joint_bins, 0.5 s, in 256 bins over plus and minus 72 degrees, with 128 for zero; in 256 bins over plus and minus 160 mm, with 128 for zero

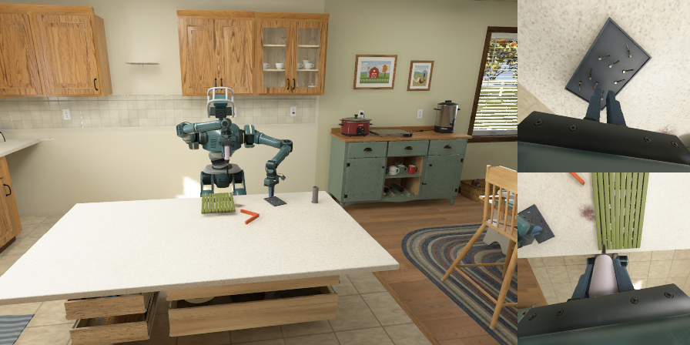R joints 109 10 -86 81 -72 100 -116, 444 17 1076, 0 0 -100, 17 -99 0, 33. L joints 78 52 -93 88 -97 77 -101, 497 304 803, 0 0 -100, 68 -73 0, 11. Torso joints 349. Base. Camera 2499 -85 1568, -95 14 -29, 15 99 0

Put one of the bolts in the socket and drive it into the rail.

128 128 128 128 128 128 128 3 127 128 128 129 127 127 128 26 128 128 128 128
